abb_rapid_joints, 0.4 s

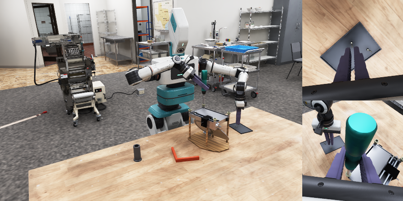R joints 103 43 -75 136 -107 68 56, 412 -2 323, 55 54 -64, 71 -71 0, 31. L joints 73 48 -81 100 -102 88 -79, 469 234 43, 1 0 -100, -76 64 0, 8. Torso joints 311. Base. Camera 1533 -942 768, -85 41 -34, 45 89 -5
T_ROB_R: MoveAbsJ [102.5,43.3,-75.5,135.9,-106.8,67.6,55.8], vmax, fine, tool0;
T_ROB_R: g_MoveTo 30.7;
T_ROB_L: MoveAbsJ [73.4,47.5,-81.3,99.6,-101.9,88.1,-78.7], vmax, fine, tool0;
T_ROB_L: g_MoveTo 8.0;
Set_torso [311.2];
Set_base [0.0,0.0,0.0];

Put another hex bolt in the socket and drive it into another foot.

T_ROB_R: MoveAbsJ [101.9,43.2,-76.0,136.0,-107.9,67.4,56.0], vmax, fine, tool0;
T_ROB_R: g_MoveTo 0.0;
T_ROB_L: g_MoveTo 9.0;
Set_base [-0.2,0.0,0.0];
